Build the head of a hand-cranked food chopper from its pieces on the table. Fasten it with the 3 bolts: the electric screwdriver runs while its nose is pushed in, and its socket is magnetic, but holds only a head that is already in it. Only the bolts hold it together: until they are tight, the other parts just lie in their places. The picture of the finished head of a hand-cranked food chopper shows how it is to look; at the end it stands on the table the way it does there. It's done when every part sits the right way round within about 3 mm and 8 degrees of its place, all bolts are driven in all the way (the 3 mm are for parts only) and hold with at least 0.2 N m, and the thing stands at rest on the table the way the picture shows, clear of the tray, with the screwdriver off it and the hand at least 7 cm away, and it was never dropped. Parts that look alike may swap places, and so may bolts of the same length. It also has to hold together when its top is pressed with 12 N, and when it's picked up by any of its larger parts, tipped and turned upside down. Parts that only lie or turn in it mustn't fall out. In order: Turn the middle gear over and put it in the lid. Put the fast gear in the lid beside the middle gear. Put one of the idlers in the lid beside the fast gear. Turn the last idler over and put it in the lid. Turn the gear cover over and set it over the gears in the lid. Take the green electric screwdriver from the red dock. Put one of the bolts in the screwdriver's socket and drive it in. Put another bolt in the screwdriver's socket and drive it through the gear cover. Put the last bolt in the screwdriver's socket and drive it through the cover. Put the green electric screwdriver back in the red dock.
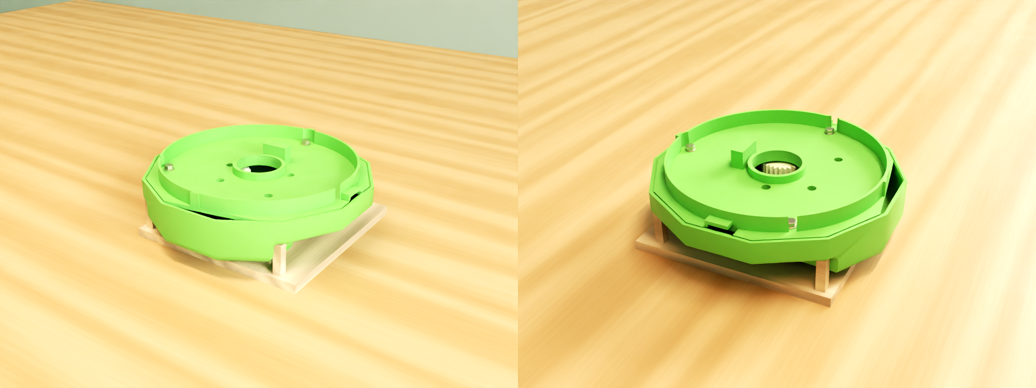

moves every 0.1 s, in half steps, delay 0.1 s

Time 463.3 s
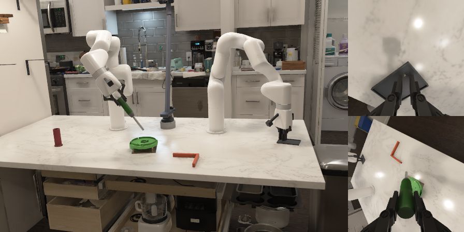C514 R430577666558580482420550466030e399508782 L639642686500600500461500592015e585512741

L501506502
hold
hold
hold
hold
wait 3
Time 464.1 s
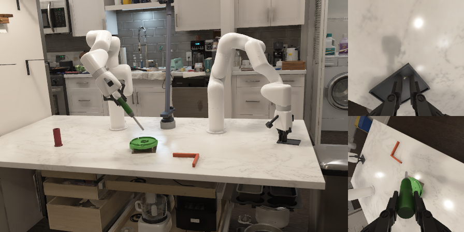C514 R430577666558580482420550466030e399508782 L639643686500600500461500592015e586512741

hold
L500502500
L498504501
L498504501
L498504501
L500500500
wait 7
L498500501501500502492
hold
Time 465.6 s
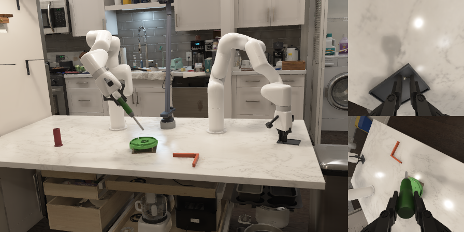C514 R430577666558580482420550466030e399508782 L639643686500600500461500592015e586512741

L500500500500500500500
hold
hold
hold
hold
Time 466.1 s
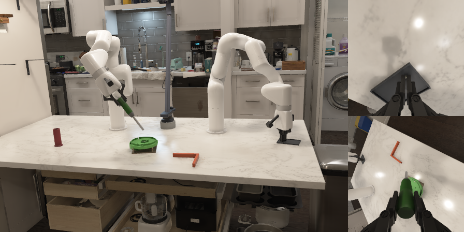C514 R430577666558580482420550466030e399508782 L639642686500600500461500592003e586512741

hold
hold
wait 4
L497502503
L501498502
L504494501
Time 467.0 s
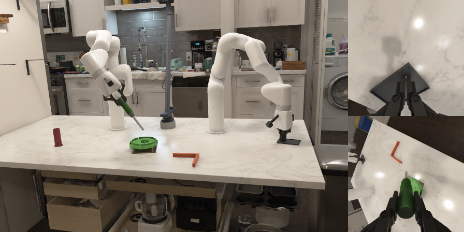C514 R430577666558580482420550466030e399508782 L639642686500600500461500592003e586512741

L512490499
L518490499
L520496498
L520502498
L516506499
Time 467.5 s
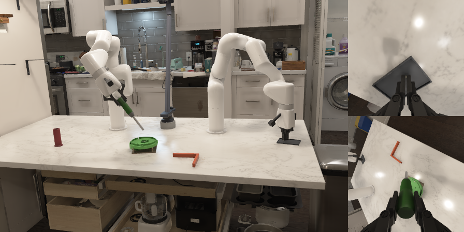C514 R430577666558580482420550466030e399508782 L643641685500600500461500592003e588513742

L513506500500498500500
L506508498
hold
L500502500
hold
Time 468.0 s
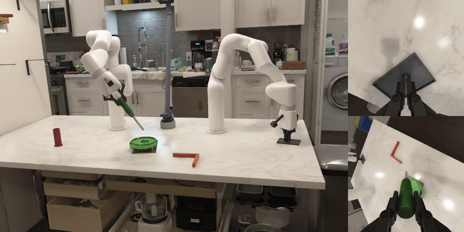C514 R430577666558580482420550466030e399508782 L645642685500600500460500592003e590514741

hold
hold
hold
hold
L500502500
hold
L500500500
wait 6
L500498500500500500505
L500494500
L501488502500500500506
L505480503
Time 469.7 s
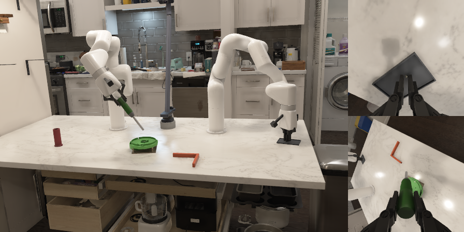C514 R430577666558580482420550466030e399508782 L645642685500600500460500592011e589513742

L510472505
L518464505500500500504
L525460507500500500505
L532456509
L529460506
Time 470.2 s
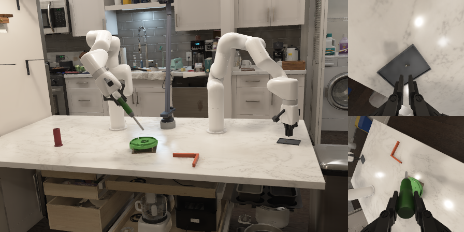C514 R430577666558580482420550466030e399508782 L650632687500600500460500592015e585511743

L527468507
L520478505
L514484504
L506490500
hold
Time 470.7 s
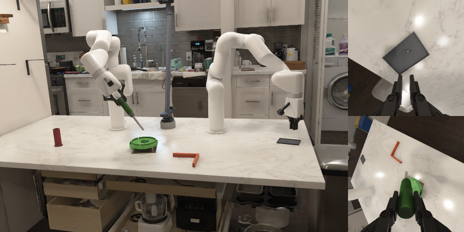C514 R430577666558580482420550466030e399508782 L654627688500600500460500592015e584511744

hold
hold
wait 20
L500500500500498500500
L498502501500492500500
L496504501500484500503
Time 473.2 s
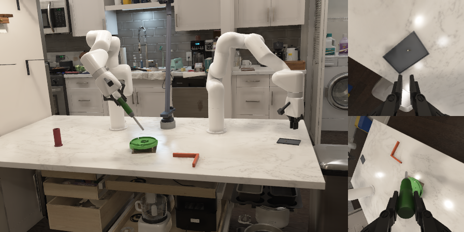C514 R430577666558580482420550466030e399508782 L655627688500600500458500591015e584511744

L492506502500474500503
L490508501500464500503
L487512500500452500495
L485514500500446500493e493498492
L482514501500442500500
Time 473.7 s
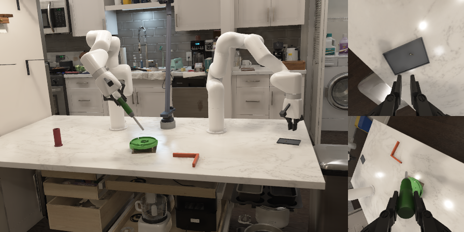C514 R430577666558580482420550466030e399508782 L651629689500600500426500567011e583511743

L482512501500440500500
L482514501500442500500
L482514501500442500500
L480512502500444500500
L482512501500440500503
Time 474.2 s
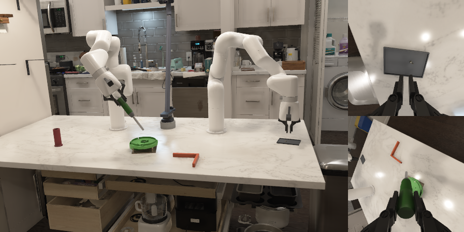C514 R430577666558580482420550466030e399508782 L647633689500600500403500525011e581510743

L483512499500440500500
L482516501500442500500
L482514501500442500496
L486512502500450500500
L487508500500460500500
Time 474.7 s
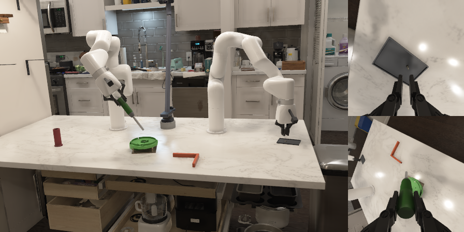C514 R430577666558580482420550466030e399508782 L643636689500600500403500475014e581510742

L490508501500470500505
L494504500500480500500
L498502501500490500500
hold
hold
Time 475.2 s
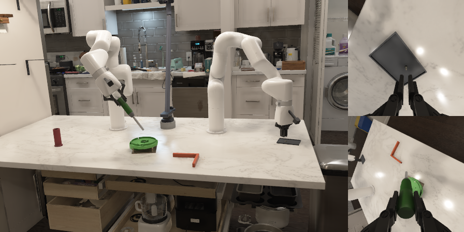C514 R430577666558580482420550466030e399508782 L641637689500600500408500460009e580510742

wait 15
L500504500500502500500
L500508500500506500500
L500514500500512500500
L502518501500516500500
L502522501500516500500
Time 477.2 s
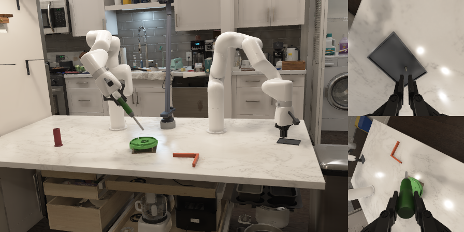C514 R430577666558580482420550466030e399508782 L641639689500600500406500466009e583511742

L502520501500512500500
L500514500
L500510500
hold
hold
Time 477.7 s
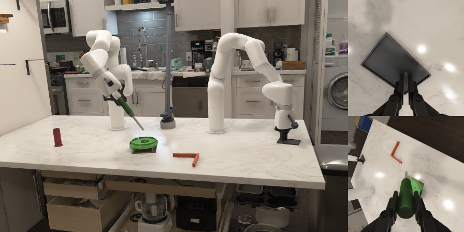C514 R430577666558580482420550466030e399508782 L642643689500600500404500472009e586512742

hold
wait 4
L502500499
hold
L502502499
L499504498
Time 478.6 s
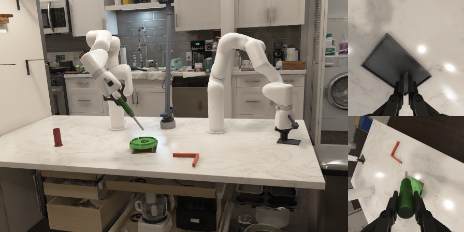C514 R430577666558580482420550466030e399508782 L642643689500600500404500472009e586512742

L499504498
L499504498
L501504502
L500500500
hold
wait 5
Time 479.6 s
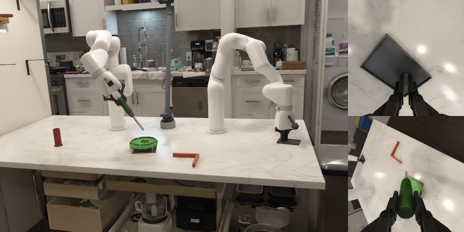C514 R430577666558580482420550466030e399508782 L642643689500600500404500472009e587513742

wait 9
L500500500500500500492
hold
hold
hold
hold
hold
hold
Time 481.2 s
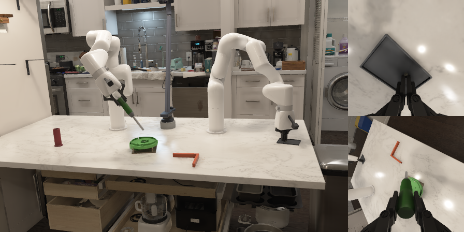C514 R430577666558580482420550466030e399508782 L642643689500600500404500472002e587513742

hold
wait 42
L500498500
L500494500
L500490500
L500482500
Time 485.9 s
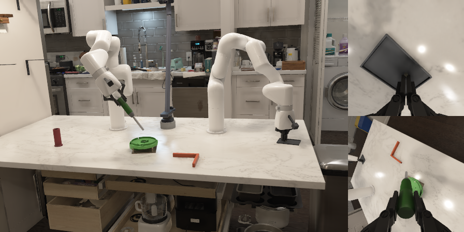C514 R430577666558580482420550466030e399508782 L642642689500600500404500472002e586512742

L498474501
L497464497500502500500
L486462494501506502500
L472464483501512504500
L458472479502518506500
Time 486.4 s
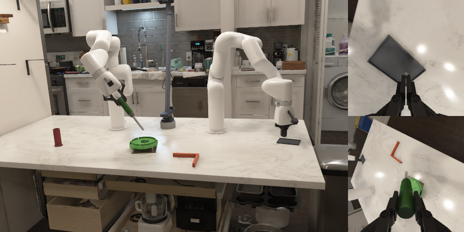C514 R430577666558580482420550466030e399508782 L639634687499600500403499476002e578509743

L442482471501526510500
L427488465501530510500
L416494462501532512500
L409496460500536513500
L412498463500534513500
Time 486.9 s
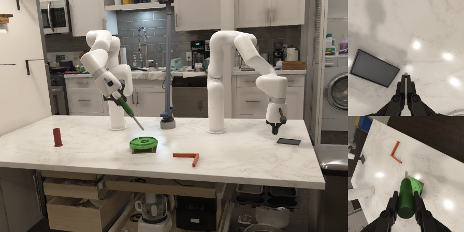C514 R430577666558580482420550466030e399508782 L620631679490599503401490503002e570508741

L413498465499532513500
L411498465498534513500
L407500467498534513500
L407498467498534513500
L405498467496534514500
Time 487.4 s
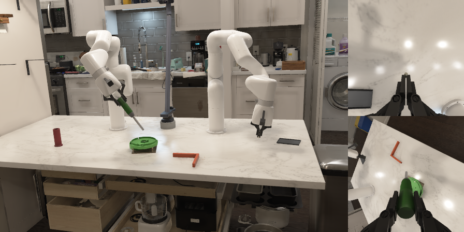C514 R430577666558580482420550466030e399508782 L596631670481598506408480533002e566507740

L408496469496532514500
L407498473496530514500
L407498473494532514500
L401498475494534514500
L401496475492532515500e495502491
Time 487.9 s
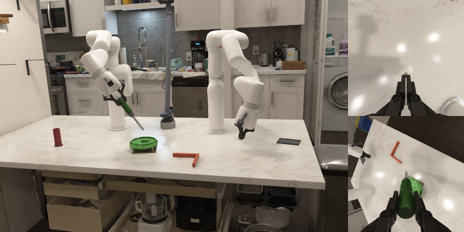C514 R430577666558580482420550466030e399508782 L574630663472596508422473557002e565508738

L398494478492532515500
L400494479491530513500
L401494481491530513500
L397494484490532515500
L396492486490532515500
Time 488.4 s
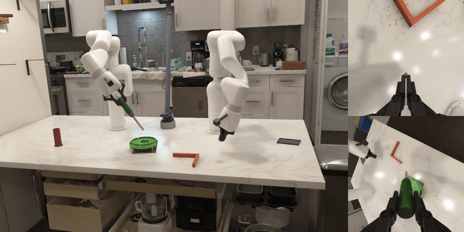C514 R430577666558580482420550466030e399508782 L546629657462592511448470580002e565508735

L394494487490532515500
L396496486488530516500e527512471
L401498489488530516500
L404498492487528514500
L403498495486528517500e522518462
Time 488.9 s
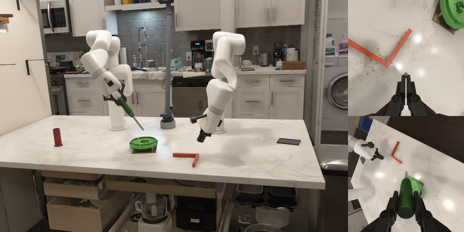C514 R430577666558580482420550466030e399508782 L520627654454588513475473593002e572512727

L395496497486530517500
L401494497485528515500
L406494498485526515500
L401496504484526517500e506526455
L401498502484526517500
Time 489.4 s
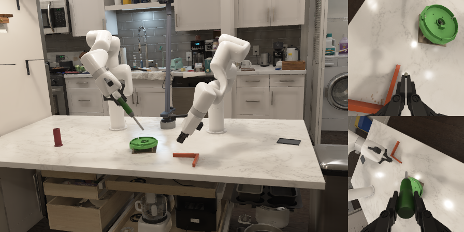C514 R430577666558580482420550466030e399508782 L494626654446582516503484599002e576518716

L402498506484526517500
L411498503484524515500
L426496505485520513500
L441496505488516510500
L465498502493508506500
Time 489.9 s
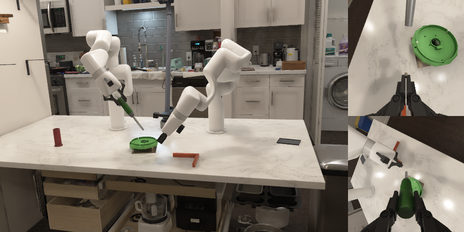C514 R430577666558580482420550466030e399508782 L474626655440578517524497597002e575525705

L478498502497506505500e491504492
L490500503
L498500501498500501500
hold
hold
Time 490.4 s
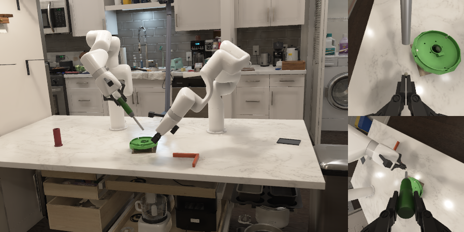C514 R430577666558580482420550466030e399508782 L470626655438577517527500596002e573525704

hold
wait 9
R502502499
R504506499
R510512497
R513516496
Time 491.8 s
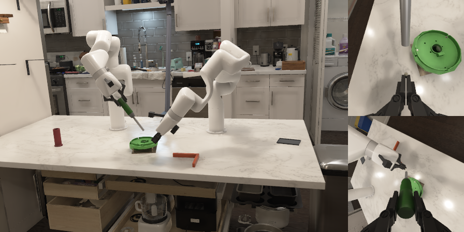C514 R431578666558580482420550466030e400508781 L470626655438577517527500596002e573525704

R517524495
R519528494498502499500
R519526494
R515518496
R510510497
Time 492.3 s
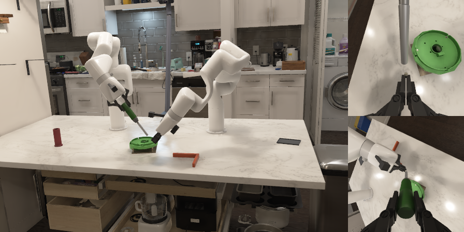C514 R436585665558579481420550466030e400508779 L470626655438577517527500596002e573525704

R504506501
hold
hold
hold
hold
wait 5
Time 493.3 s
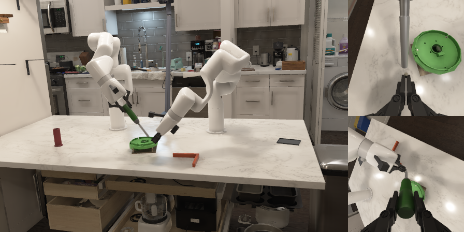C514 R436586665558579481420550466030e400508778 L470626655438577517527500596002e573525704

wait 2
R502500499
hold
R504504499
R506504498
R508508500
R511508501
R509508502 L500498500
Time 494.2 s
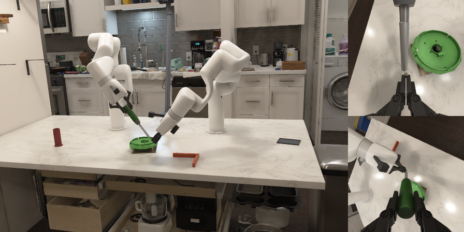C514 R438587664558579481420550466030e401509778 L470626655438577517527500596002e573525704

R506504500
R502500499
hold
R500500500
hold
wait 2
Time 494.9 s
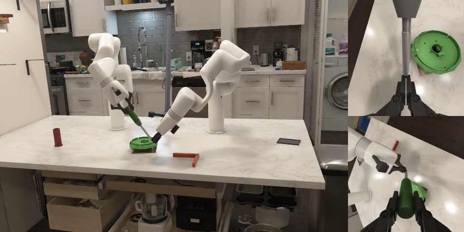C514 R439588664558579481420550466030e401509777 L470626655438577517527500596002e573525704

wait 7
R502500499
hold
hold
R502502501
hold
R502500501
R506498500
R508496500
R506498500
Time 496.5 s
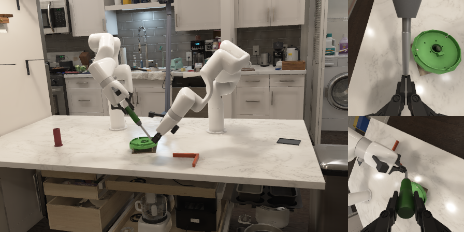C514 R440588664558580481420550466030e401509777 L470626655438577517527500596002e573525704

hold
R500500500
R500502500
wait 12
R500500500501502498500
R500500500513518494500
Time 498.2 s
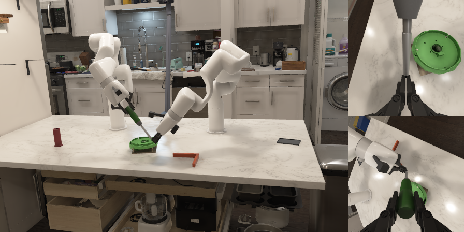C514 R439588664558579481420550466030e401509777 L470626655438577517527500596002e573525704

R502500499526538490500
R502500499533548491500
R502498499535550490500
R500500500536550487500
R500500500534548488500
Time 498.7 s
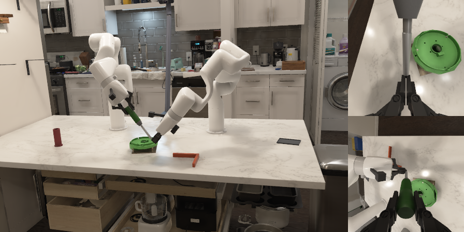C514 R439588664557580480421560514030e401508778 L470625655438577517527500596002e573525704

R502500499522532491500
hold
R500500500501502498500
R500498500
hold
